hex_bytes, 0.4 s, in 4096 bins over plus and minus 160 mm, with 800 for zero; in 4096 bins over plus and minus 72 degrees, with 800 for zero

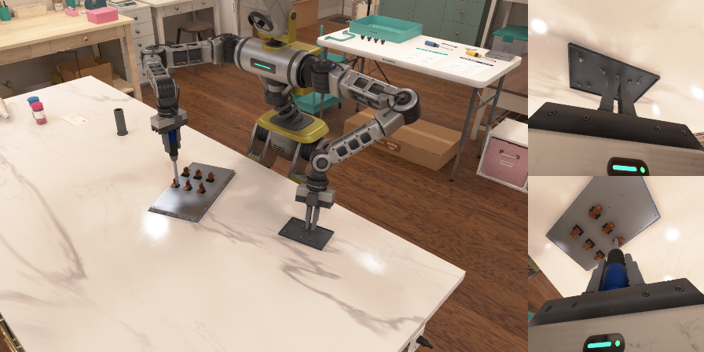R -308 745 1330, 0 100 0, -71 0 -71, 31. L 144 895 1099, -11 95 -28, 92 0 -38, 8. Base. Camera 1683, 0 54 84, 100 0 0

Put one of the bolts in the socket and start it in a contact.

7FA7FC7E4800800800FFF813801850802800807EA7800800800
